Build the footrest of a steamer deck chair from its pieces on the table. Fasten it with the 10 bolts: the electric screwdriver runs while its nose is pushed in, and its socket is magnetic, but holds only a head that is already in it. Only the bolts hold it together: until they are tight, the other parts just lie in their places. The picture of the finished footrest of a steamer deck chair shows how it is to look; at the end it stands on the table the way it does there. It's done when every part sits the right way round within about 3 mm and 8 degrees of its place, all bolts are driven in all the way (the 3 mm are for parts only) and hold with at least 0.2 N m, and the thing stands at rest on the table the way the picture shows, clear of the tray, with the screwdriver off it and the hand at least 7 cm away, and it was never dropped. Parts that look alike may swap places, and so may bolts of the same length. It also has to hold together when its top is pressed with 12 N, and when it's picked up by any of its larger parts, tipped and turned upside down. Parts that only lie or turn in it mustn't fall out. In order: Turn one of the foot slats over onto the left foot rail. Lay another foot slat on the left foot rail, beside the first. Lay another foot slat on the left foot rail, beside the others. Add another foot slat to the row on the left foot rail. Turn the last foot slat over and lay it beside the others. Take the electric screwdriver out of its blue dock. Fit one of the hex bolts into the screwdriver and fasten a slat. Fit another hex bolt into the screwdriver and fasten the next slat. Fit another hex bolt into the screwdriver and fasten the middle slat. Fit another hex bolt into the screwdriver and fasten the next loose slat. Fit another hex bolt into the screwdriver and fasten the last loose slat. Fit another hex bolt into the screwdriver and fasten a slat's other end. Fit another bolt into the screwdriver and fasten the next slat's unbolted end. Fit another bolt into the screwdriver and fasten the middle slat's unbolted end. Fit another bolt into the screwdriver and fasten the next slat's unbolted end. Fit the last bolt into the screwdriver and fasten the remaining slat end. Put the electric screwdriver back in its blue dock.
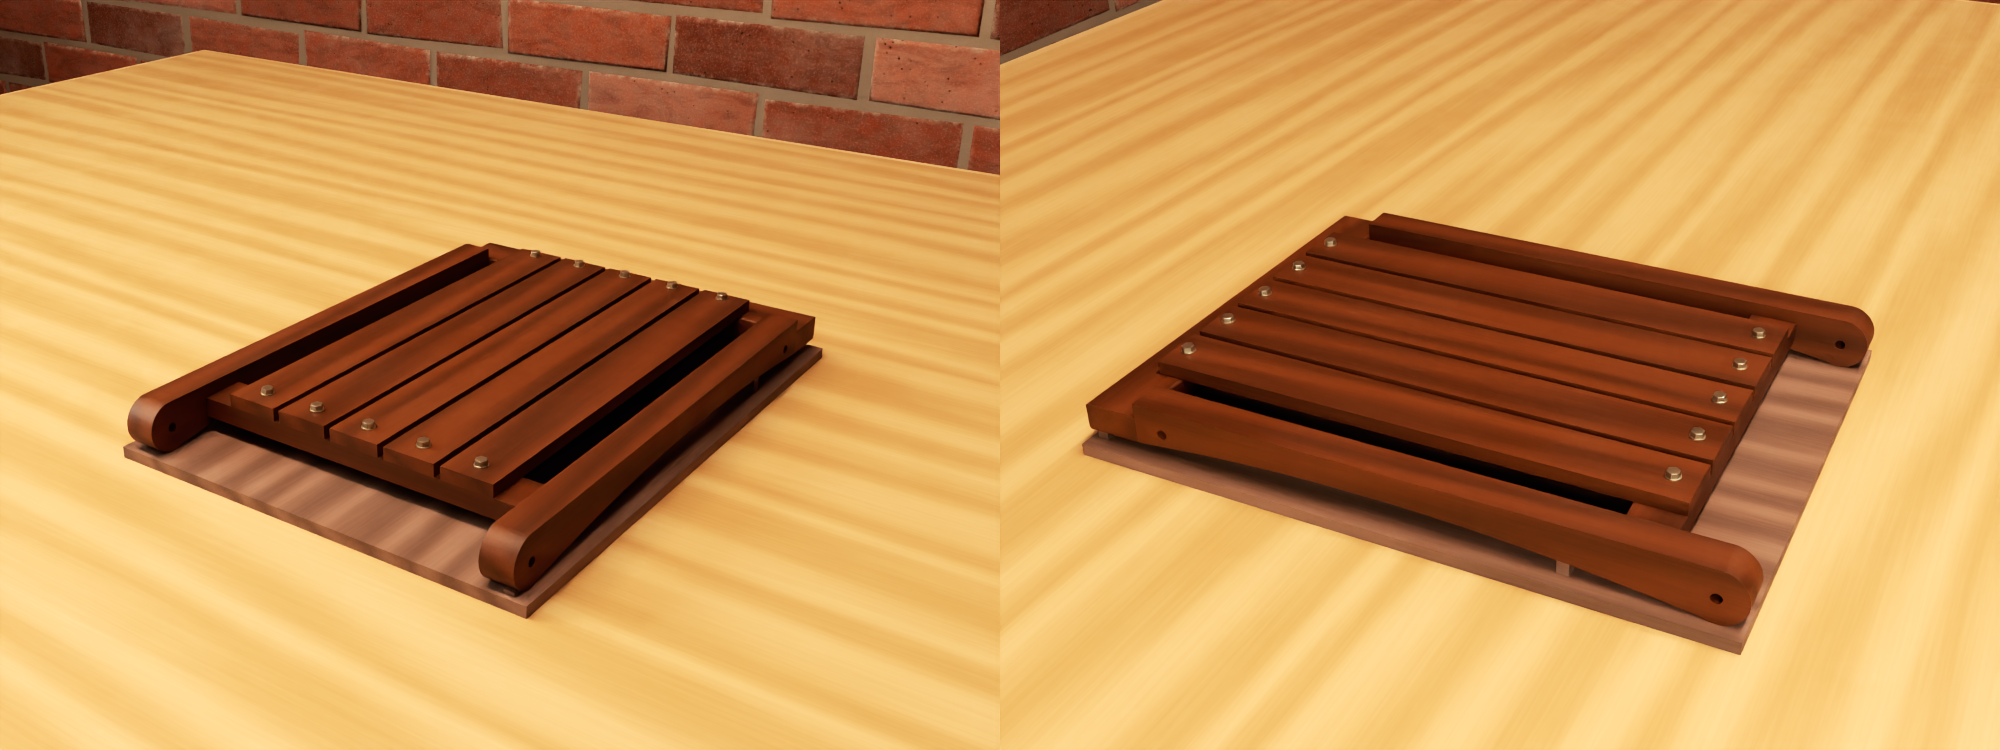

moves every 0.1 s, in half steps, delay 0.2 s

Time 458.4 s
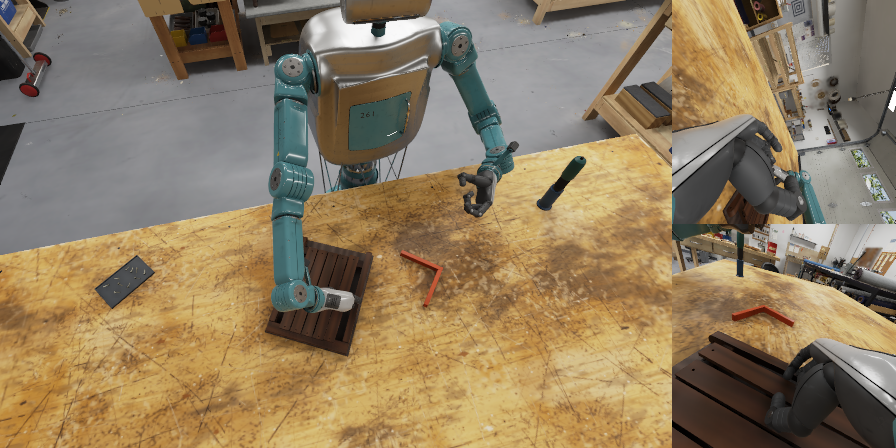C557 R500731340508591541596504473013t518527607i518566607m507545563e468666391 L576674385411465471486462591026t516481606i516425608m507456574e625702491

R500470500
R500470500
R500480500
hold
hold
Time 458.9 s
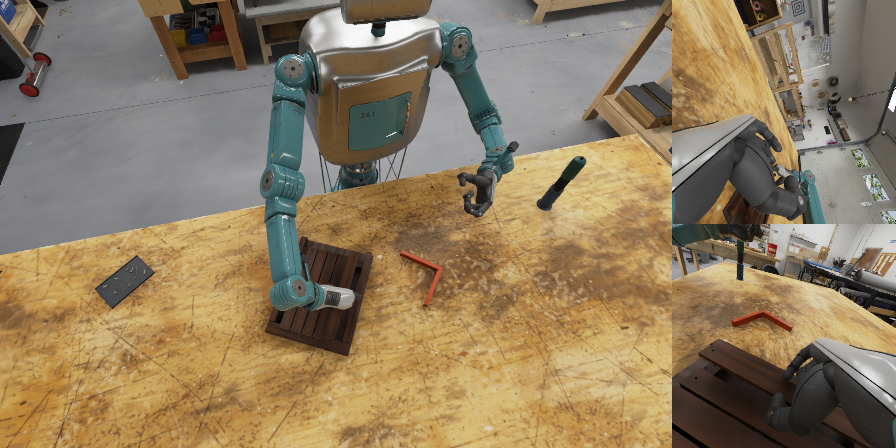C557 R500725340508591541596504473013t518527607i518566607m507545563e461670393 L576674385411465471486462591026t516481606i516425608m507456574e625702491

hold
hold
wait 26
B499494507
B497482522
B495470535
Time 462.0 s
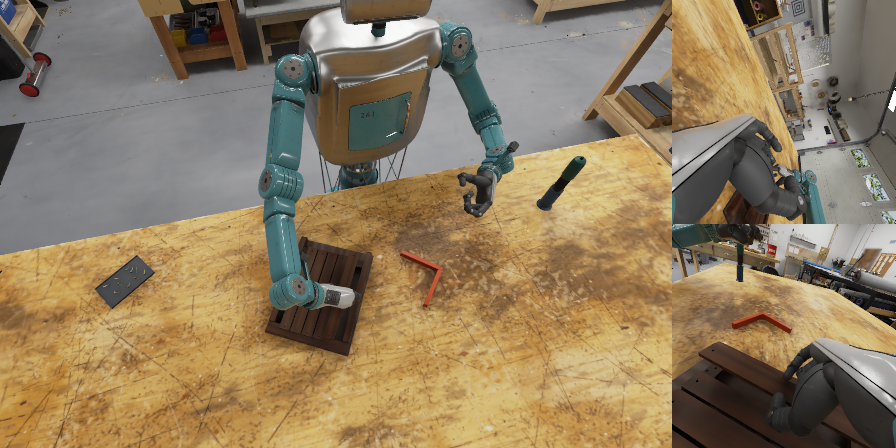C557 R500724340507591541596504474013t518527607i518566607m507545563e461670392 L576674385411465471485462591026t516481606i516425608m507456574e624702491

B495469536
B496479524
hold
Rt500507497
hold
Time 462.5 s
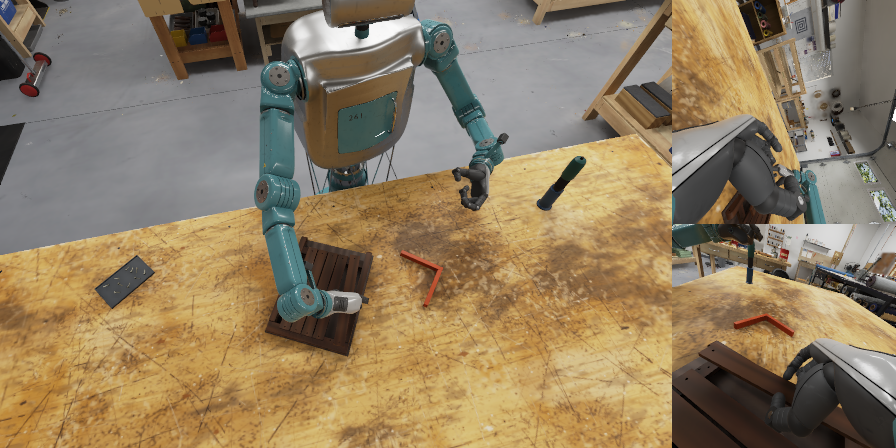C557 R503725337504591542599504483013t518527607i518566607m507545563e460670385 L575674389414465462476462589026t516481606i516425608m507456574e613702499

hold
R498500500
hold
hold
hold
hold
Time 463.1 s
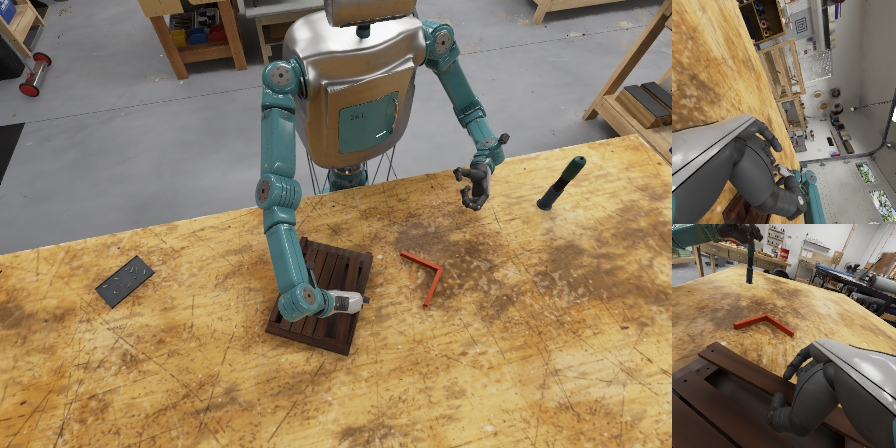C557 R504724337504591542598504483013t517527607i518566607m507545563e460670385 L575674389414465463477462589026t516481606i516425608m507456574e613702499

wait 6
Ri500494498
hold
hold
Ri501494497
hold
hold
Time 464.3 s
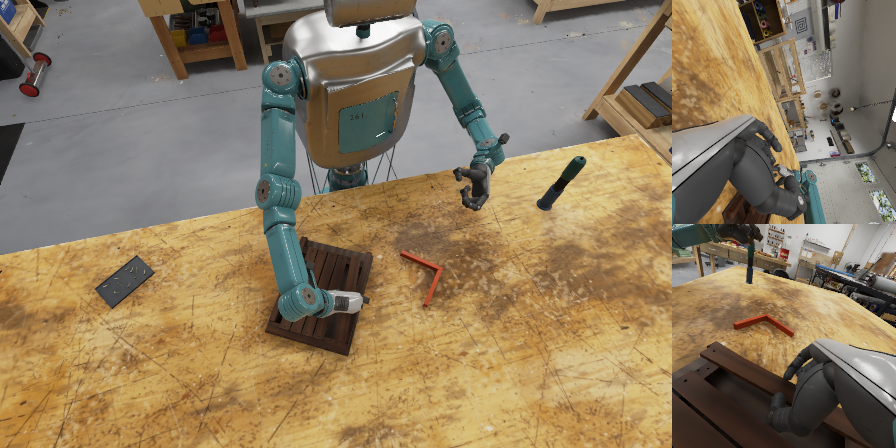C557 R504724337504591542598504483013t517527607i517566608m507545563e460670385 L575674389414465463477462589026t516481606i516425608m507456574e613702499

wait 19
Rt499506497
hold
hold
Ri501493497
hold
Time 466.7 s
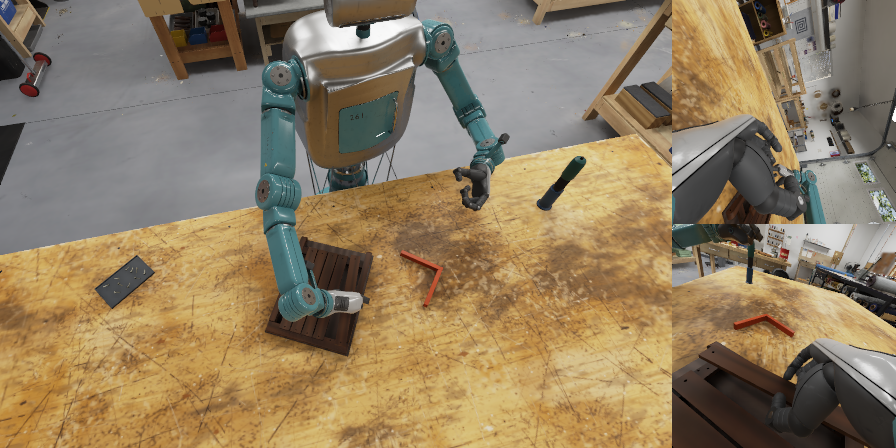C557 R504724337504591542598504483013t516528607i517566608m507545563e460670385 L575674389414465463477462589026t516481606i516425608m507456574e613702499

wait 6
R498498502500502500500t501506498
R493494505500504500500
R489494508498506502500
R484496512498508502500
R484502512500510502500
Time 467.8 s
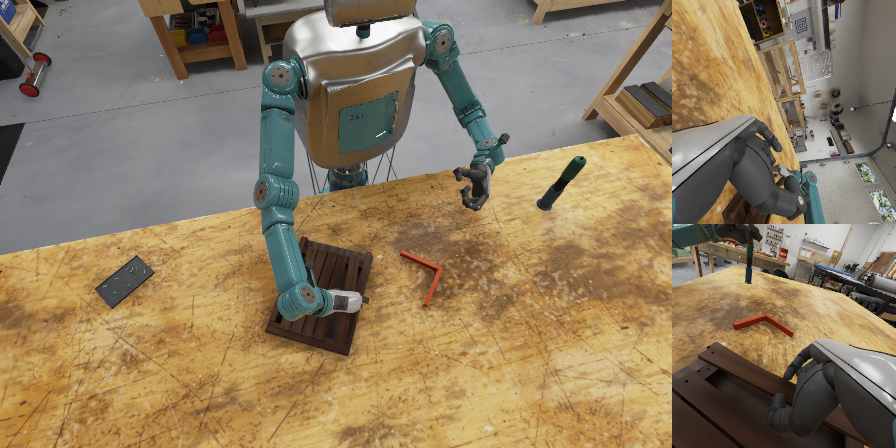C557 R503724338504591541598504481013t517527607i517566608m507545563e455673387 L575674389414465463477462589026t516481606i516425608m507456574e613702499

R486508510500508502500
R493510507500504500500
R497510504
R500506500
hold
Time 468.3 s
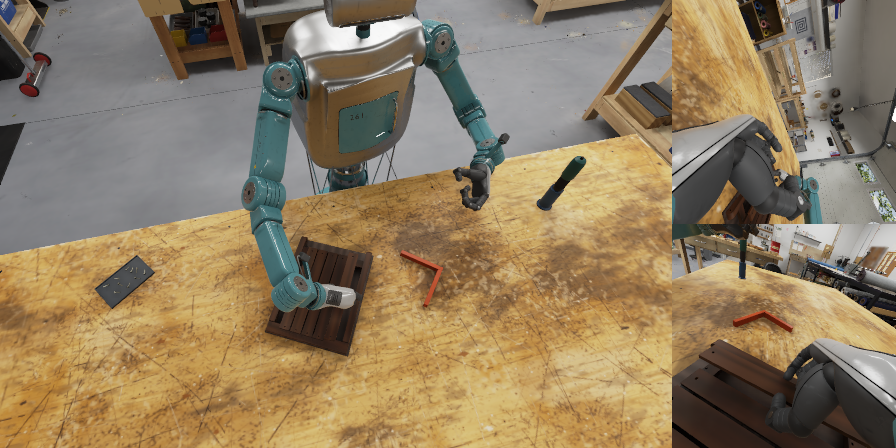C557 R500725340505591540597505475013t517527607i517566608m507545563e448678390 L575674389414465463477462589026t516481606i516425608m507456574e613702499

hold
R500500500
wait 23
Rt500507497
hold
hold
hold
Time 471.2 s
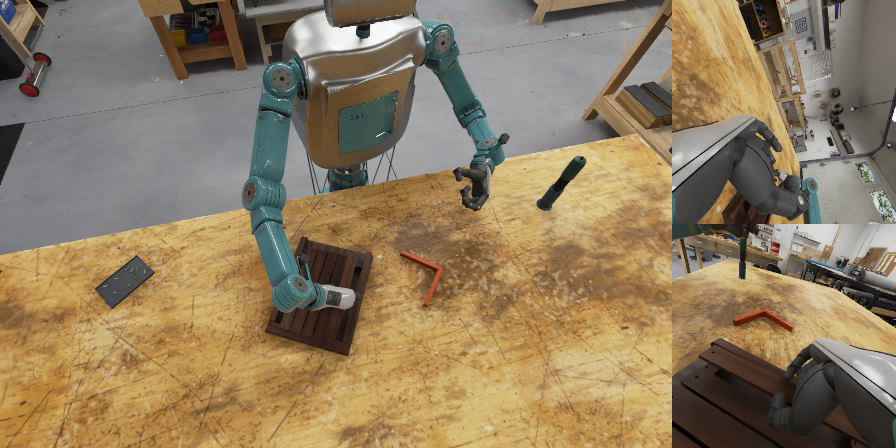C557 R500726340506591540597505475013t517527607i517566608m507545563e449678390 L575674389414465463477462589026t516481606i516425608m507456574e613702499

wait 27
R500508500502502498500
R498522500509504495500
R498528500509504495500
R500520498
R500510500
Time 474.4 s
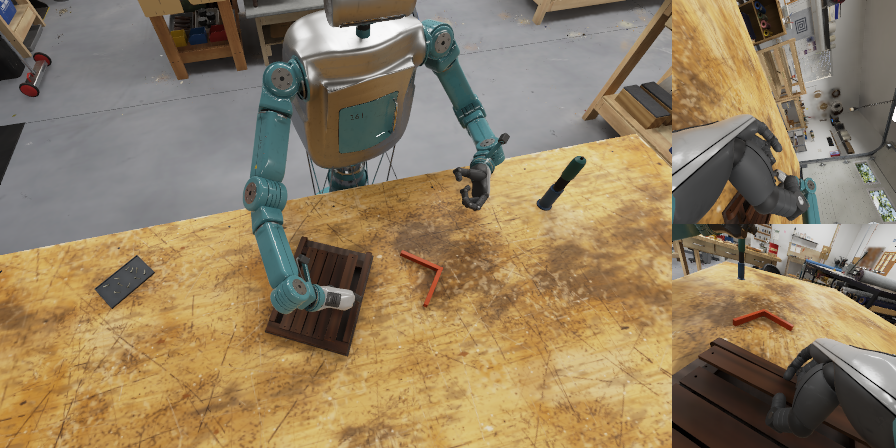C557 R499729340508589544596504474013t517527607i517566608m507545563e451678389 L575674389414465463477462589026t516481606i516425608m507456574e613702499

R500504500500500500500
hold
hold
hold
hold
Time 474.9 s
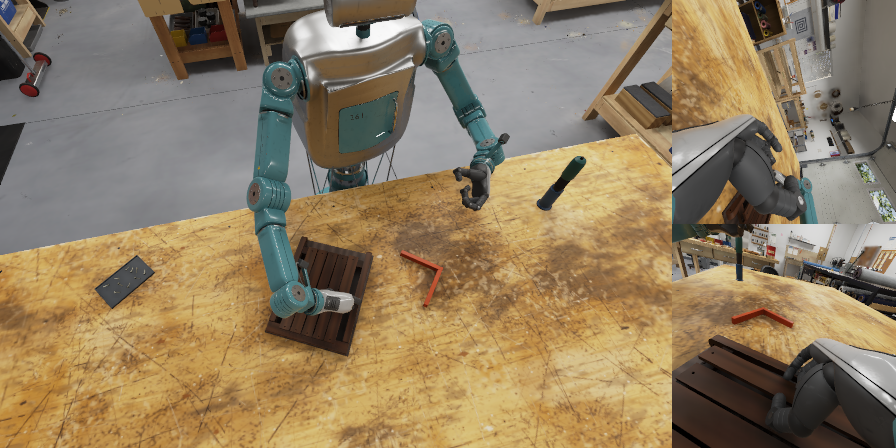C557 R500731340509589544596504473013t517527607i517566608m507545563e452678389 L575674389414465463477462589026t516481606i516425608m507456574e613702499

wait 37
R502502500
R502504500
R500506500
hold
hold
hold
hold
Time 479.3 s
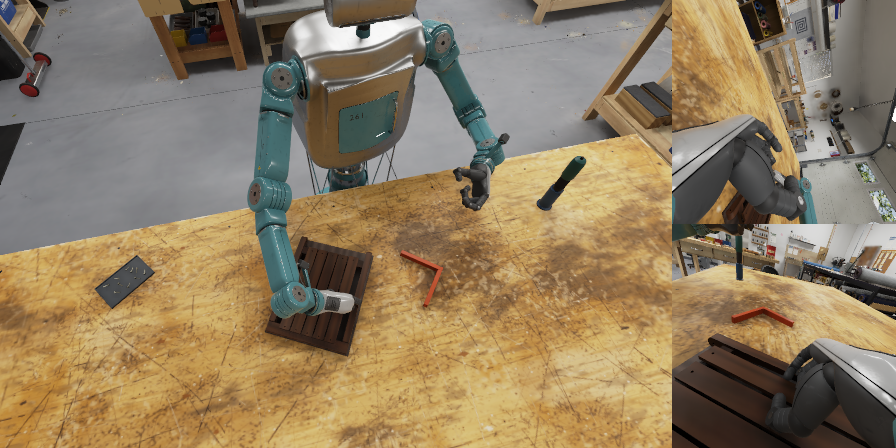C557 R500731340509589544596504473013t517527607i517566608m507545563e452678389 L575674389414465463477462589026t516481606i516425608m507456574e613702499

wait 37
Rt500503499i500497498
Rt499500500i500499500
Rt500499500i500501500
Rt500498500i500502500
Rt500497500i500503500
Rt500496500i499505500m500499505
Rm500498507
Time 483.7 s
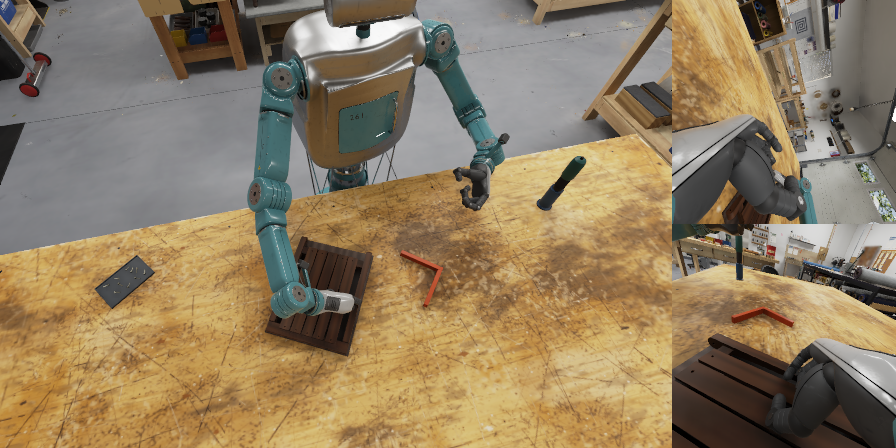C557 R500731340509589544596504473015t516526607i517567608m507545563e452678389 L575674389414465463477462589026t516481606i516425608m507456574e613702499

Rm500498507
Rm500500506
hold
R500500500502500500500m500501503
hold
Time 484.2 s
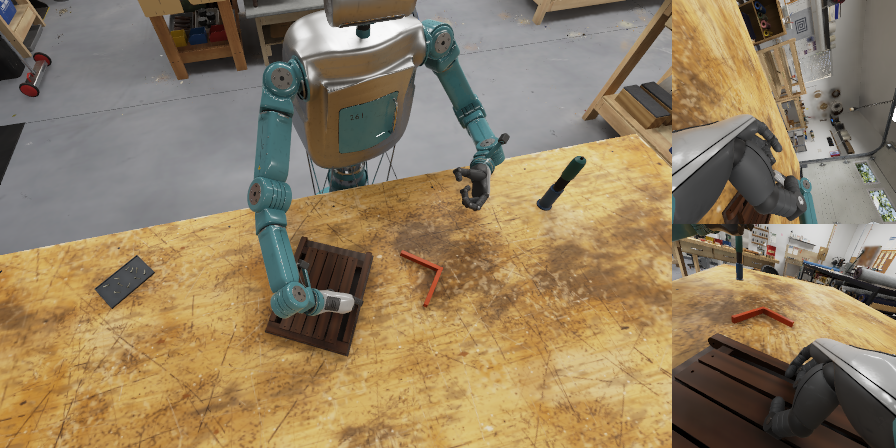C557 R500731340509589544596504473020t516522607i517572608m507543572e452678389 L575674389414465463477462589026t516481606i516425608m507456574e613702499

hold
hold
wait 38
R500492500
R500482500
R500470500
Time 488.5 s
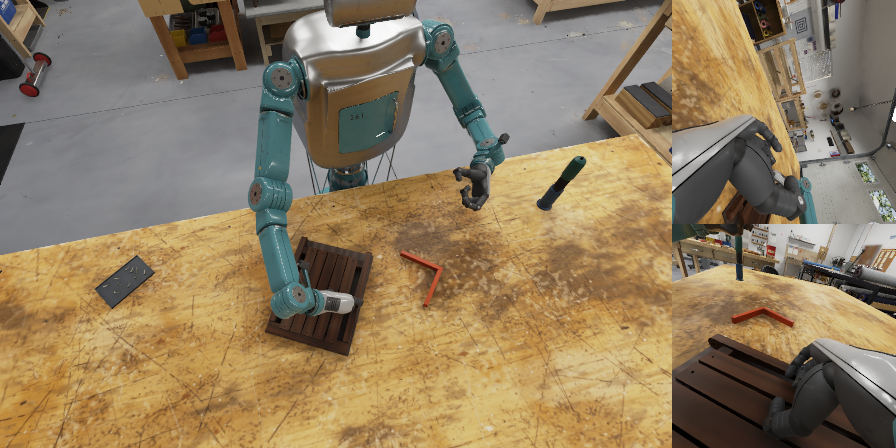C557 R500731340509589545596504473021t516522607i517572608m507544574e453677389 L575674389414465463477462589026t516481606i516425608m507456574e613702499

R500460500
R500456500
R500460500
R500474500
hold
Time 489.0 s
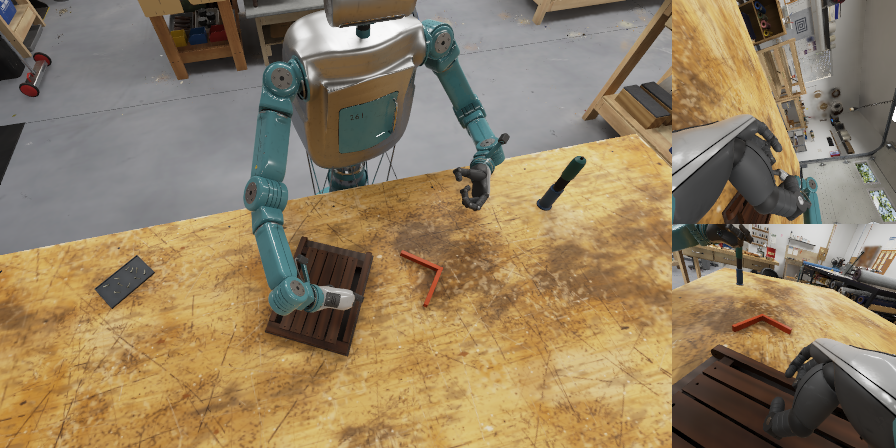C557 R500722340509589545596504473021t516522607i517572608m507544574e449676389 L575674389414465463477462589026t516481606i516425608m507456574e613702499

hold
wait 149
Rt500501499i500499501
Rt501506496i500495507
Rt502514489i500485515
Rt503518480i500482515
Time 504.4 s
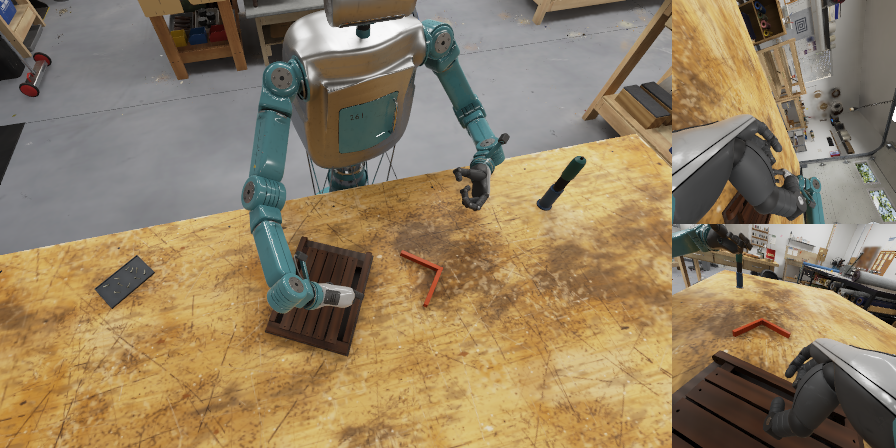C557 R500720340509589545596504473020t516523606i517571609m507544574e449676389 L575674389414465463477462589026t516481606i516425608m507456574e613702499

Rt503515480i501484508
Rt502507487i501490501
Rt501503493i501493498
Rt501501496i500496499
Ri500497499
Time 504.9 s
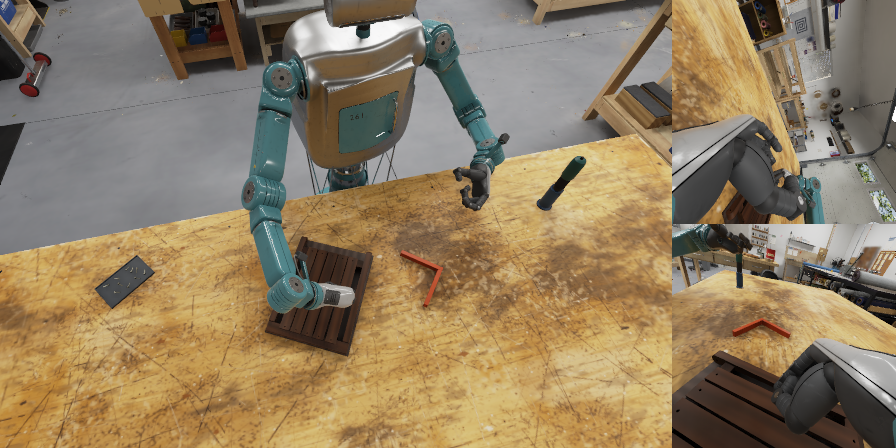C557 R500720340509589545596504473000t520543583i517551626m507544574e449676389 L575674389414465463477462589026t516481606i516425608m507456574e613702499

Ri500499500
hold
hold
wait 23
R498496498498500500500
R499490494496502499500
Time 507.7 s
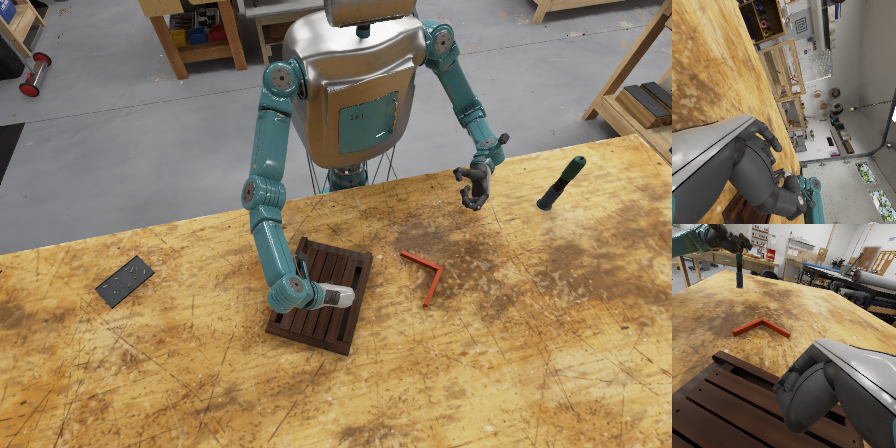C557 R500720340509589545596504473000t521544580i517548625m507544574e449676389 L575674389414465463477462589026t516481606i516425608m507456574e613702499

R493486481488506496500
R488488464481508495500
R481494444469512493500
R479502432461514492500
R477512431461516492500
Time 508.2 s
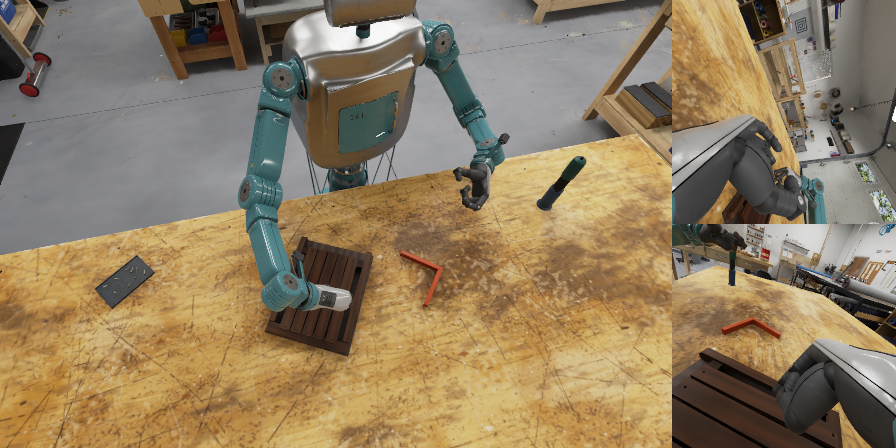C557 R498718332514594531595496468000t521544580i517548625m507544574e446676389 L575674389414465463477462589026t516481606i516425608m507456574e613702499

R478518438465514492500
R485524453475510494500
R491526470482508497500
R496520485490504498500
R499514496
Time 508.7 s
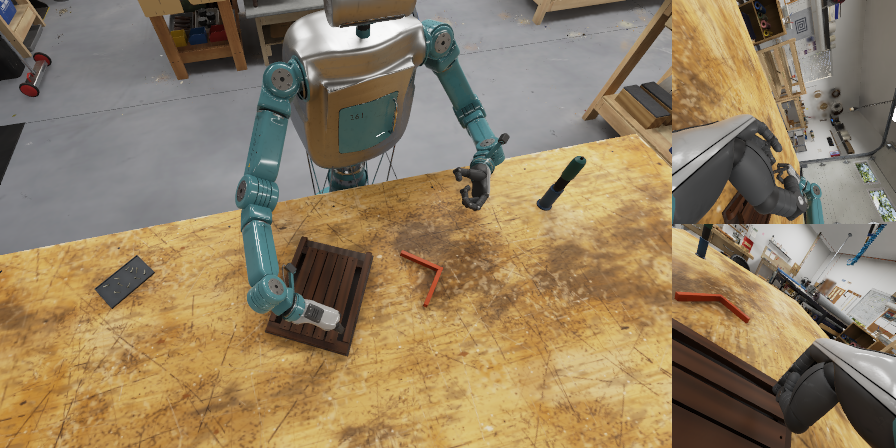C557 R493723317522598503590481460000t521544580i517548625m507544574e444678391 L575674389414465463477462589026t516481606i516425608m507456574e613702499

hold
hold
hold
hold
hold
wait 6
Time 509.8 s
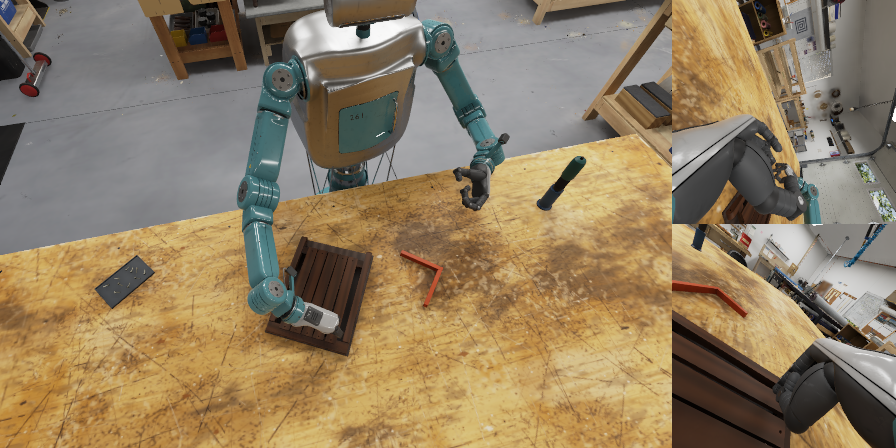C557 R493724316522598502590480460000t521544580i517548625m507544574e445679391 L575674389414465463477462589026t516481606i516425608m507456574e613702499

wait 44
R500502500
R502506498
R507510497
R507510497
R502508498
R500506500
R500504500
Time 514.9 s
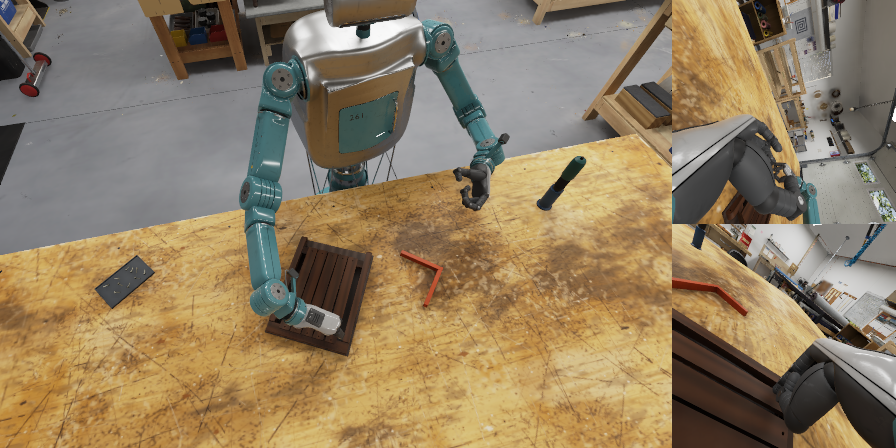C557 R494727316522598502590481460000t521544580i517548625m507544574e446678391 L575674389414465463477462589026t516481606i516425608m507456574e613702499

R500504500
R500504498
R500504500
R500504500
R498506500
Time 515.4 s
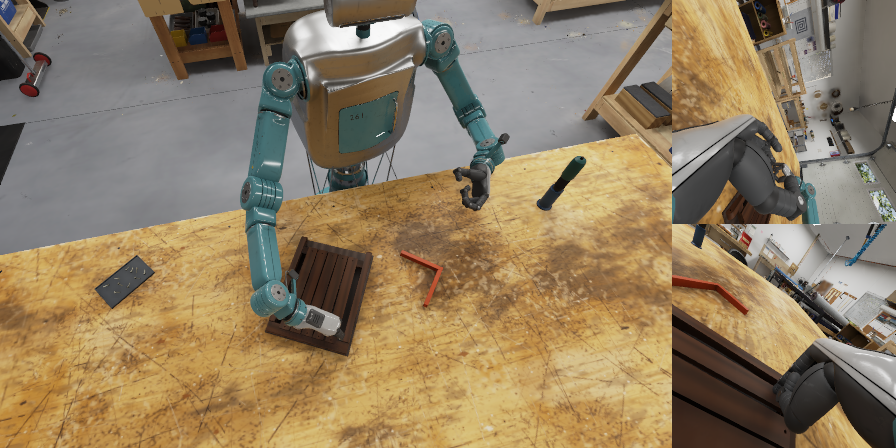C557 R494728316522598502590480461000t521544580i517548625m507544574e447679391 L575674389414465463477462589026t516481606i516425608m507456574e613702499

R500500500i500499500
hold
hold
hold
hold
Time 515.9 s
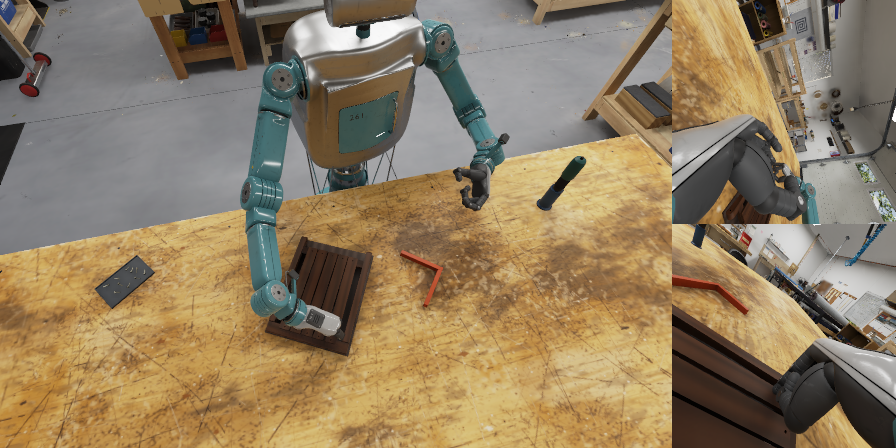C557 R494728316522598501590480460000t521544580i517548625m507544574e447679391 L575674389414465463477462589026t516481606i516425608m507456574e613702499

hold
hold
hold
R498502500
hold
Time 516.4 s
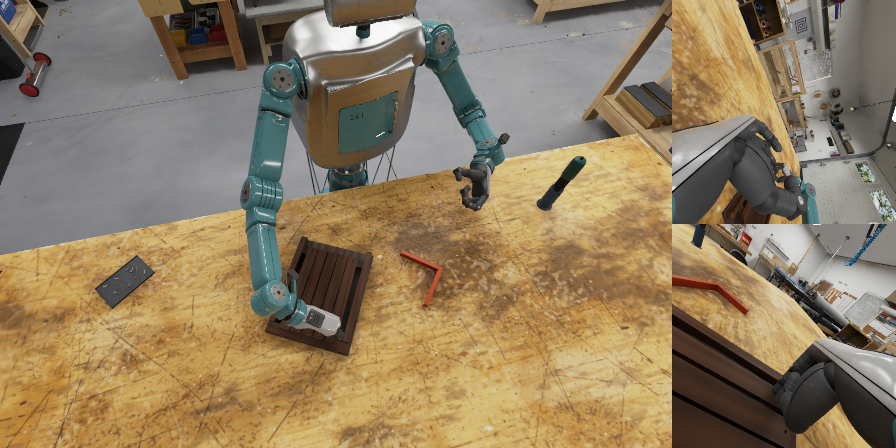C557 R494728316522598502590480460000t521544580i517548625m507544574e447679391 L575674389414465463477462589026t516481606i516425608m507456574e613702499

R498504502
R498504502i500499500
R496504501
R496504501
R495504503
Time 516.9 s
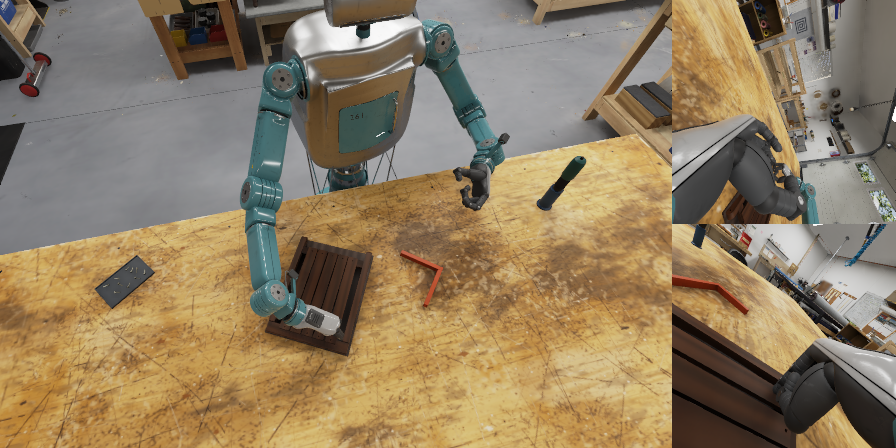C557 R493728316522598501590480460000t521544580i517548625m507544574e446679391 L575674389414465463477462589026t516481606i516425608m507456574e613702499

R495504503
R495504503
R498500502i500501500
hold
hold
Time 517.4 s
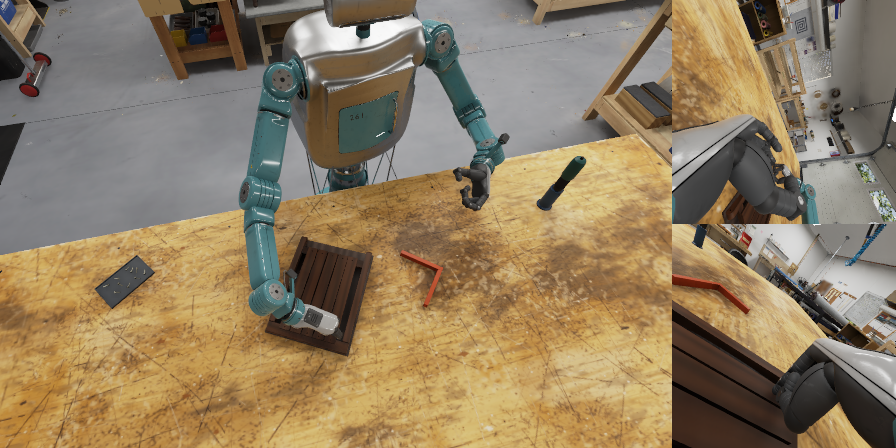C557 R492728316522598502590480460000t521544580i517546624m507544574e445679391 L575674389414465463477462589026t516481606i516425608m507456574e613702499

hold
Ri500502501
Re512508502
hold
Ri499502500
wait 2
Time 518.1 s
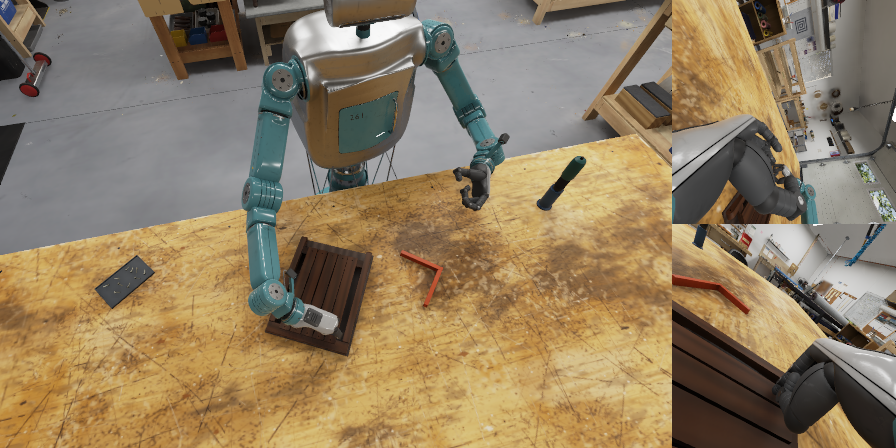C557 R492728317522598502590480460000t521544580i518547624m507544574e447681392 L575674389414465463477462589026t516481606i516425608m507456574e613702499

Ri500502501
Ri500502501
hold
Ri499502501
hold
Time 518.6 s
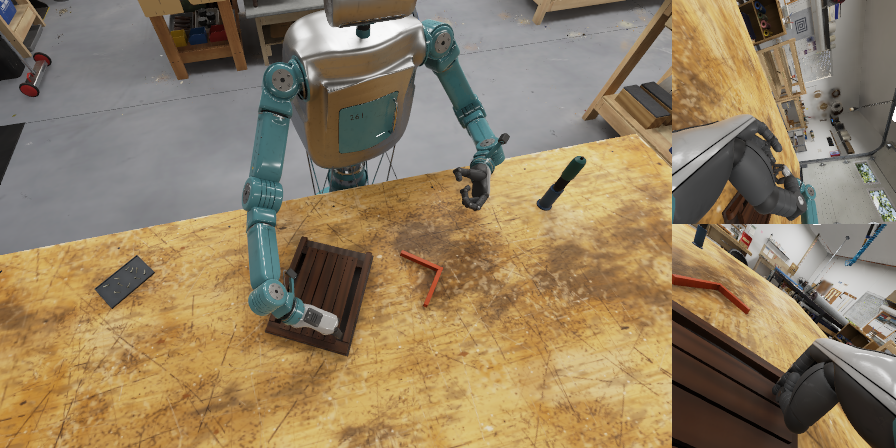C557 R492728317522598502590480460000t521544580i518547624m507544574e447681392 L575674389414465463477462589026t516481606i516425608m507456574e613702499

hold
hold
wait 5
Ri500502501
hold
hold
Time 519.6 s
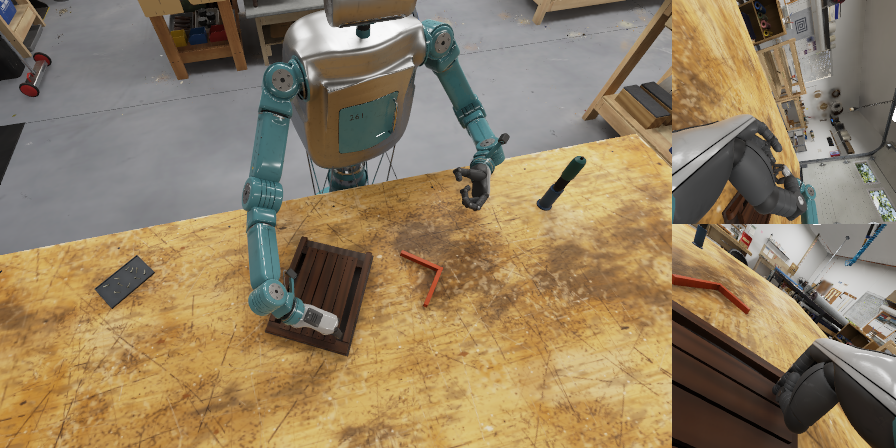C557 R492728316522598502590480460000t521544580i517547624m507544574e447681392 L575674389414465463477462589026t516481606i516425608m507456574e613702499

hold
Ri499501500
hold
Ri499500500
hold
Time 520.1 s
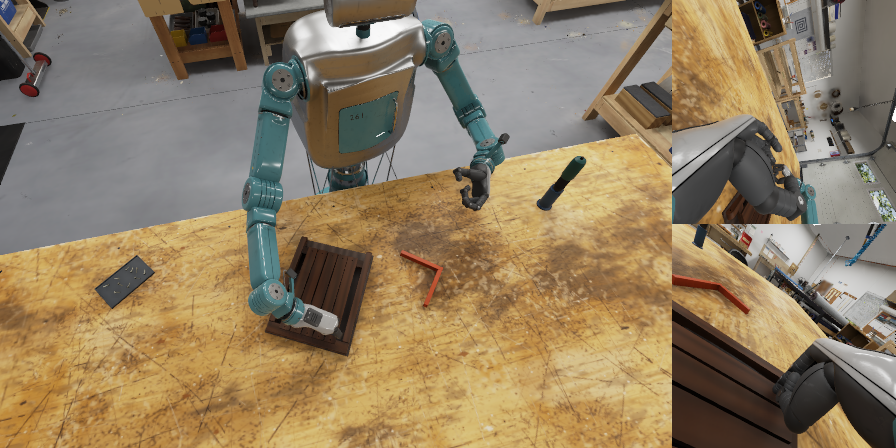C557 R492728317522598502590480460000t521544580i517549625m507544574e447680392 L575674389414465463477462589026t516481606i516425608m507456574e613702499

Ri500499500
Ri499500500
Ri500501500
hold
Ri500501500
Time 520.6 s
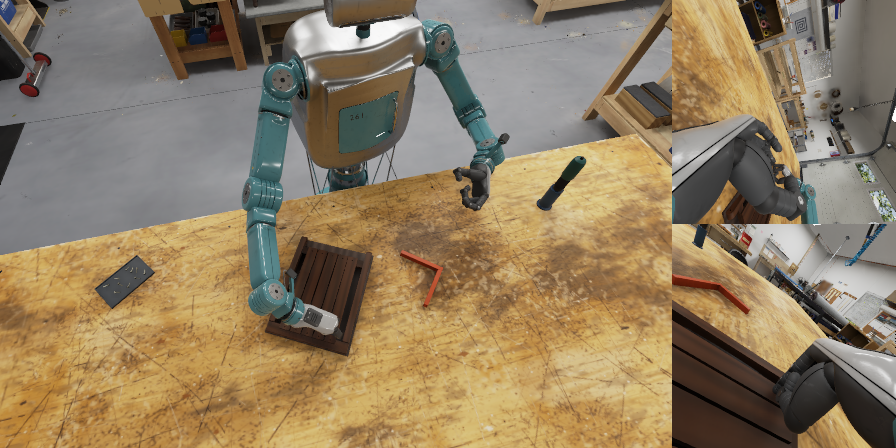C557 R492728317522598502590480460000t521544580i517548625m507544574e447681392 L575674389414465463477462589026t516481606i516425608m507456574e613702499

Ri500502501
Ri500502501
hold
hold
Ri499501500
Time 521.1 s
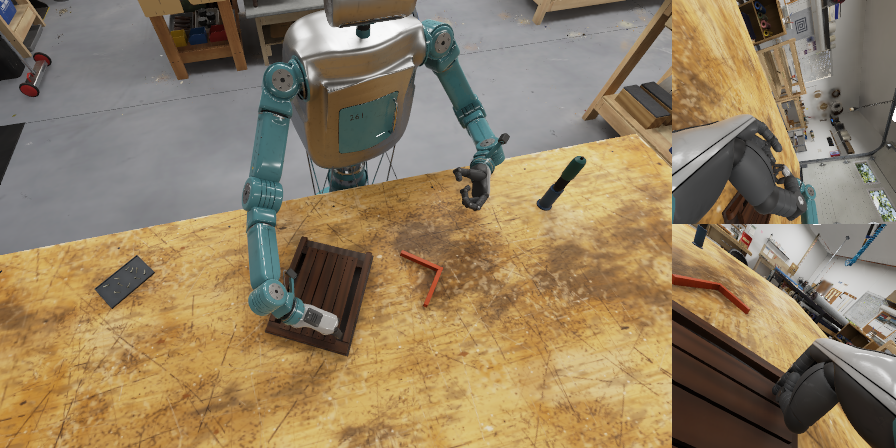C557 R492728317522598502590480460000t521544580i518547624m507544574e447681392 L575674389414465463477462589026t516481606i516425608m507456574e613702499

hold
hold
Ri500499500
Ri499500500
Ri500499500
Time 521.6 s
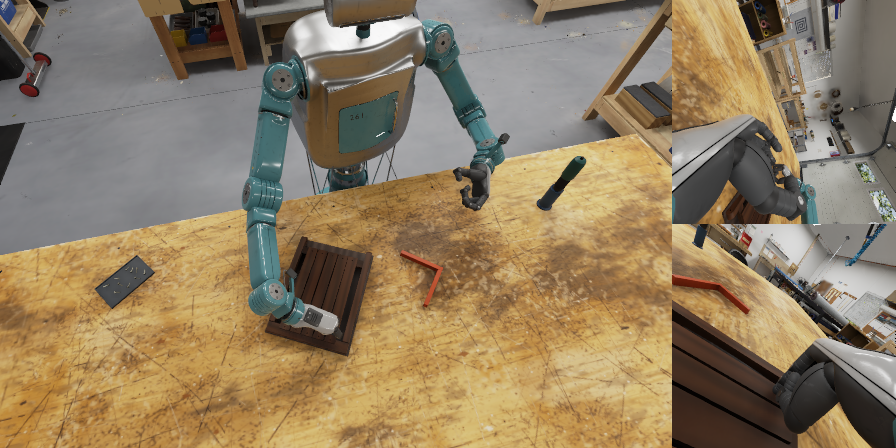C557 R492728317522598502590480460000t521544580i517548624m507544574e447680392 L575674389414465463477462589026t516481606i516425608m507456574e613702499

Ri500501500
hold
hold
Ri499503501
Ri499504501
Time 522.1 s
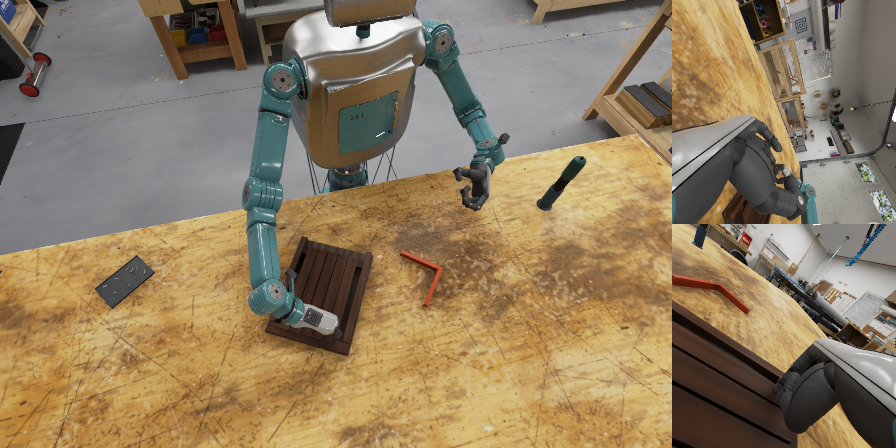C557 R492728316522598502590480460000t521544580i517548624m507544574e447680392 L575674389414465463477462589026t516481606i516425608m507456574e613702499

Ri499503501
Ri499503501
Ri499503501
Ri500501500
Ri500499500
Ri500498499
R500500500i500496499
